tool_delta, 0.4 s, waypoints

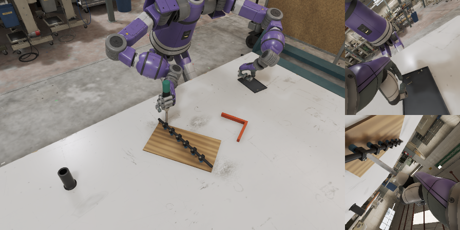R -73 659 737, -77 3 -63, 64 3 -77, 0, tips 35 64 103, 20 37 68, 5 36 68, -10 34 61. L 424 812 1149, -2 100 2, 71 2 -70, 3, tips 18 -34 107, 18 -60 108, 6 -44 74, -10 -40 66. Base. Camera 1596, 0 69 72, 100 -1 0

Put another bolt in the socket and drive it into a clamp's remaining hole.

R506500502500501500500t499501499i502509489m500508492r499509491 Lt500500500i500500500m500500500r500500500 B500500500
